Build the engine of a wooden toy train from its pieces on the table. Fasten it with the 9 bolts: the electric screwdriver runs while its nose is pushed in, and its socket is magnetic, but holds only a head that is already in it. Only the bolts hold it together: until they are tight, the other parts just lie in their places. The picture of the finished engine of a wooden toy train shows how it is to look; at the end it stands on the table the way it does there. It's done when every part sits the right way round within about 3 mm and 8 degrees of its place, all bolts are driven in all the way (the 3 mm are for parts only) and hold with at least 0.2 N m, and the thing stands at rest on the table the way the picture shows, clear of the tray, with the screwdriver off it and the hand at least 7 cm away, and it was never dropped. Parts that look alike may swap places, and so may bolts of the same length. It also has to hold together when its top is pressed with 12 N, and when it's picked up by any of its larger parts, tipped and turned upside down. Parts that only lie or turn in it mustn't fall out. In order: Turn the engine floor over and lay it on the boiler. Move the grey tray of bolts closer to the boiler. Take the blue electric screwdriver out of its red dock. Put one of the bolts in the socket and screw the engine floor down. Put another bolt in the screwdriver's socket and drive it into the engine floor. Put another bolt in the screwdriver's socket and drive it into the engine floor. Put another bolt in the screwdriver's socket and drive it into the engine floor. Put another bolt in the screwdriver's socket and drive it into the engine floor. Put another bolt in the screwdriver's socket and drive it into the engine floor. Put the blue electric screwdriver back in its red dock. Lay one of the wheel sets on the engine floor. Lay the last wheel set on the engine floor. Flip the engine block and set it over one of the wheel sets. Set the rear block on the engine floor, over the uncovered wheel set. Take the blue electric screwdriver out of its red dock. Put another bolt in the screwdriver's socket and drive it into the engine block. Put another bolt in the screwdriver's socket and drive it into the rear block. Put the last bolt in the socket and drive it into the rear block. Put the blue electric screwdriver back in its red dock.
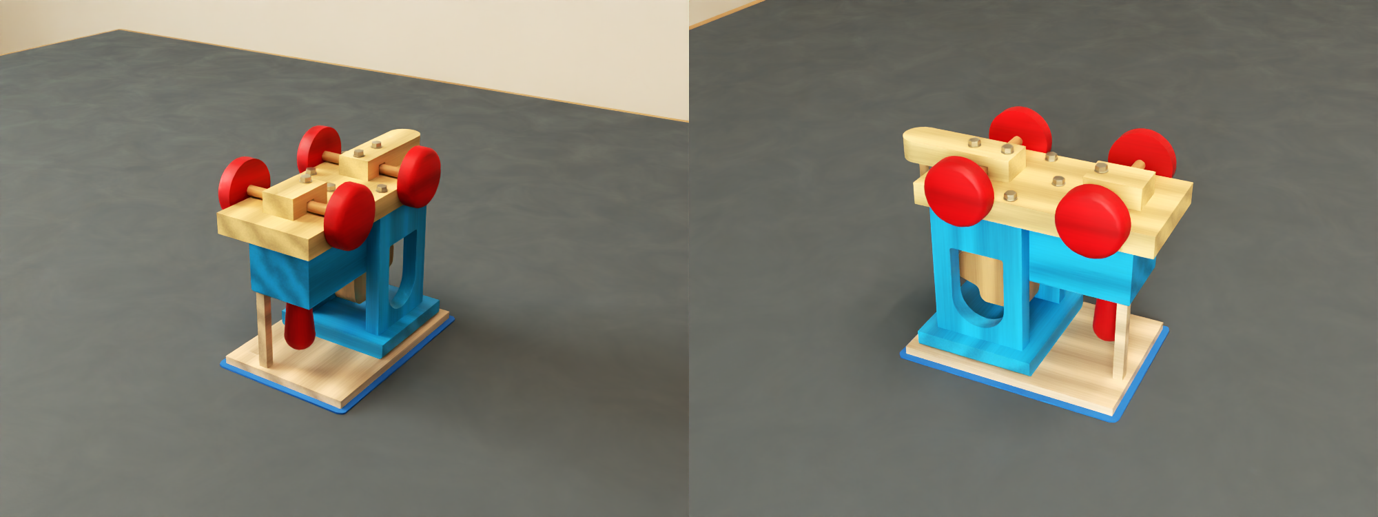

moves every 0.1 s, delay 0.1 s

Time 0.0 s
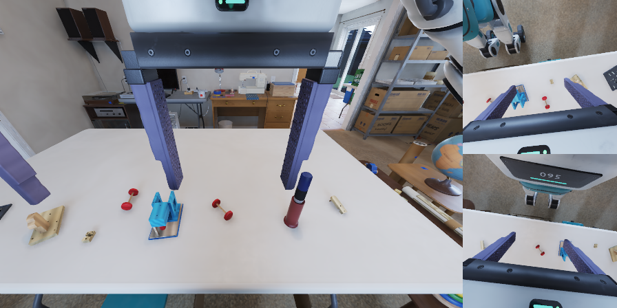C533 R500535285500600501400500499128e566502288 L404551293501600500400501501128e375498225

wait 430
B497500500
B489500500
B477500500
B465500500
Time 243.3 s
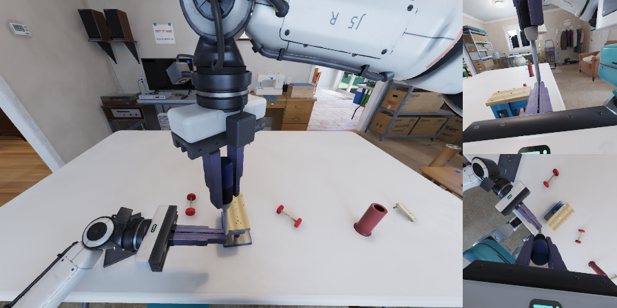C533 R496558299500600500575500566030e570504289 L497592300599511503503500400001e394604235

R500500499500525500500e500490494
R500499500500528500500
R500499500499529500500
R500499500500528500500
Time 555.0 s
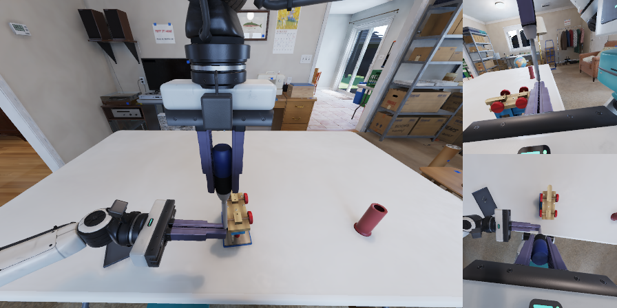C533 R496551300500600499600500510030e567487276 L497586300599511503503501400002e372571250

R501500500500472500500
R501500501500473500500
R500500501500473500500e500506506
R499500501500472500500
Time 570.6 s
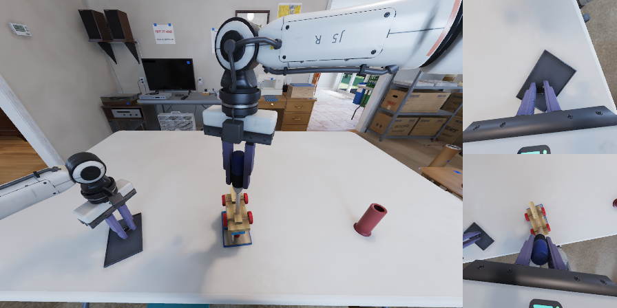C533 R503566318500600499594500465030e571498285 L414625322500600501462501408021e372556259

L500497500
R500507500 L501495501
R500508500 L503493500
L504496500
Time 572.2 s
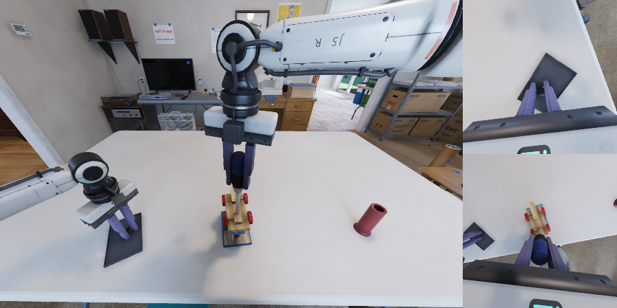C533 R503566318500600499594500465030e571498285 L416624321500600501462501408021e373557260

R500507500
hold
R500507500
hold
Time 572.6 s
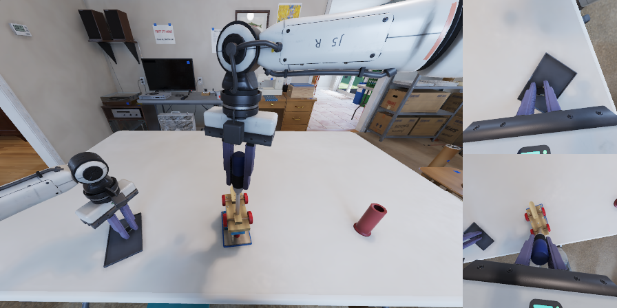C533 R503566318500600499594500465030e571498285 L416624321500600501462501408021e373557260

L500501501500500500514
L500501501500500500509
R500508500
R500507500
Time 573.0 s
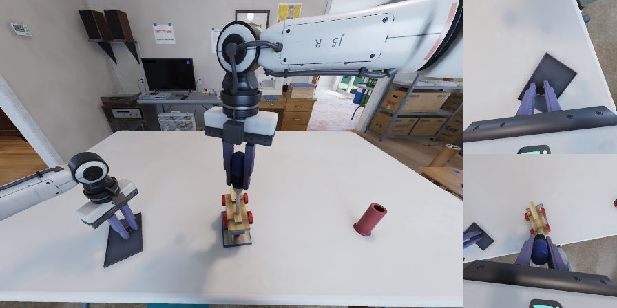C533 R503567318500600499594500465030e571498285 L416624322500600501462501408035e373557260

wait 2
L500500500
L500499500
L500497500
L500495501500502500500
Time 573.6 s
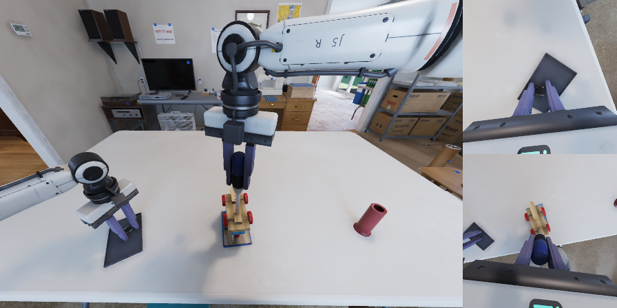C533 R503567318500600499594500465030e571498285 L416624321500600501462501408030e373556260

L500493501500507500500
L500493501500514500500
L500494502500522500500
L500496503500528500500
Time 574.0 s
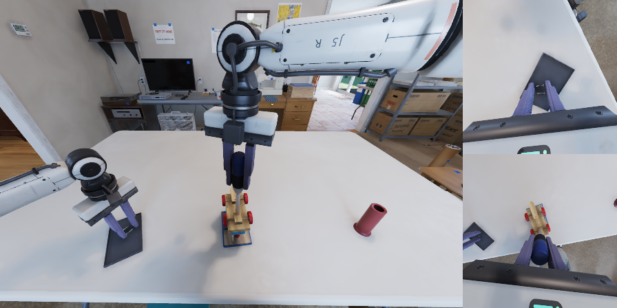C533 R503567318500600499594500465030e571498285 L416621322500600501448501415030e372556260

L500498503500531500479
L500499503500533501500
L500498503500534501500
L501498503499534500500
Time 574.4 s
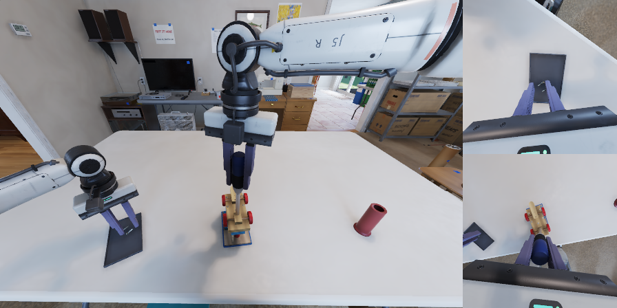C533 R503567318500600499594500465030e571498285 L417620323500600502414501449030e373555261

L501499503499533500500e501496504
L501499503500533500500
L500498503500533500500
L500498503500532500500
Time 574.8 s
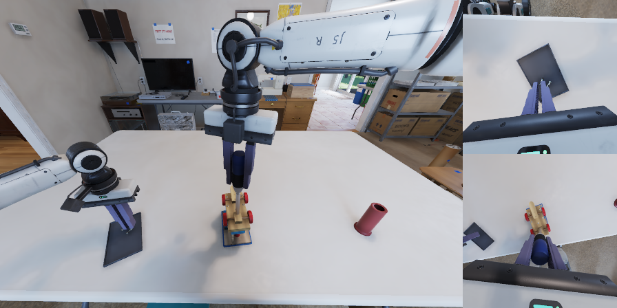C533 R503566318500600499594500465030e571498285 L417618324501600501400501497008e373553262

L501499503500529500500
L501499503500521500500
L500499503500513500500
L500498503500507500500
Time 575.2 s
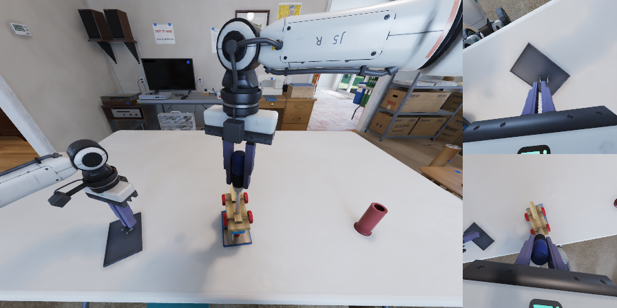C533 R503566318500600499594500465030e571498285 L417617325502600501406501534008e374553263

L500498503
hold
L500500502
L501500502
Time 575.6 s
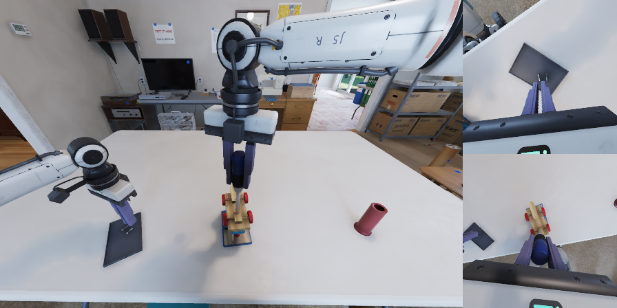C533 R503566318500600499594500465030e571498285 L417616326502600501408501538008e374553264

hold
L500500501
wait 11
L500501500
L500502499
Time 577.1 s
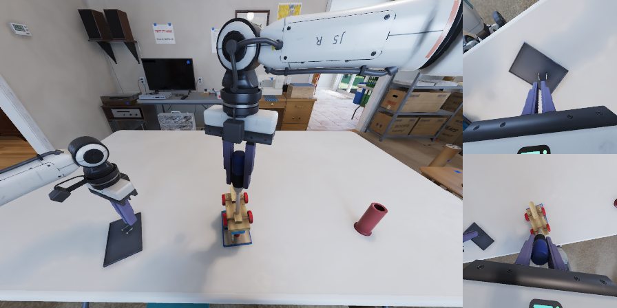C533 R503566318500600499594500465030e571498285 L417616326502600501407501538008e374553264

L499505497
L498509495499501501500
L497511495
L498511497500500500500
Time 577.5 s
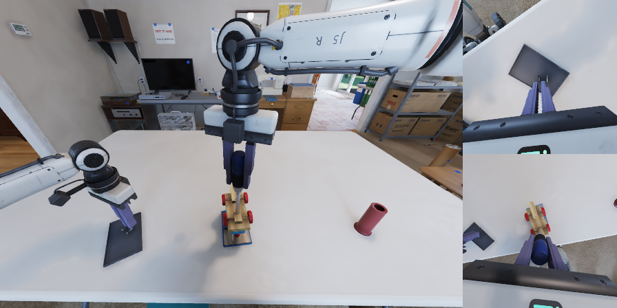C533 R503566318500600499594500465030e571498285 L417619324501600500408501539008e374554263

L499510498
L499509499
L499507500
L499505501
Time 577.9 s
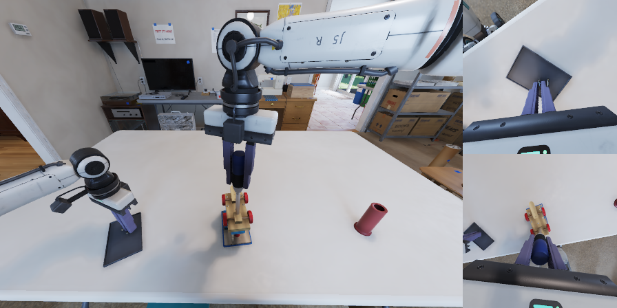C533 R503566318500600499594500465030e571498285 L416623323501600500408501538008e373555262

L500503501
hold
L501501500500500500492
hold
hold
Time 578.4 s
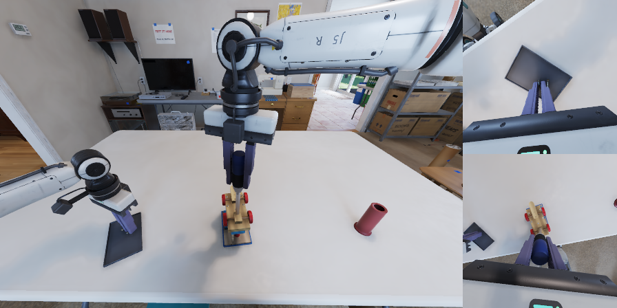C533 R503566318500600499594500465030e571498285 L416624323501600500408501538008e373555262

hold
hold
hold
hold
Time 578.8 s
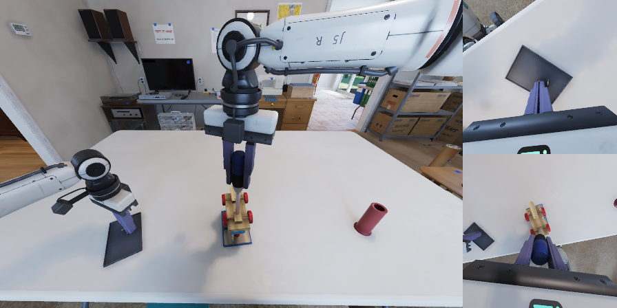C533 R503566318500600499594500465030e571498285 L416624323501600500408501538002e373555262

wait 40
L500500501
L500498501
L501492501
L503483500500499499500
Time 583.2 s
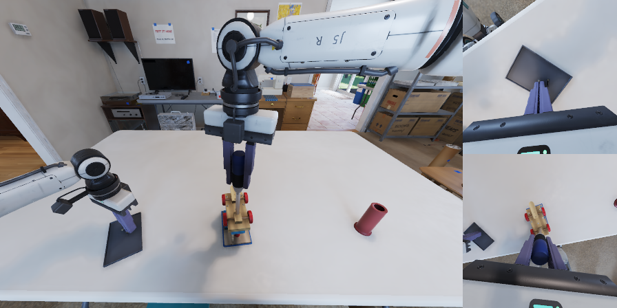C533 R503566318500600499594500465030e571498285 L417621323501600500408501538002e373555262

L507473500500494498500
L515465500499487495500e500488503
L521459500498480491500
L523457500497473488500
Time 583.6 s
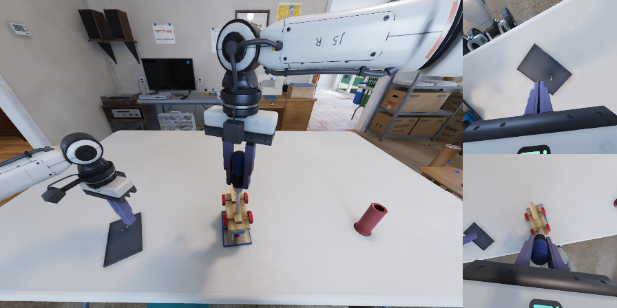C533 R503566318500600499594500465030e571498285 L422608323508600501402508521002e373551263

L525458501496470487500
L526459501495469487500
L529463501494469487500
L536472501492470486500
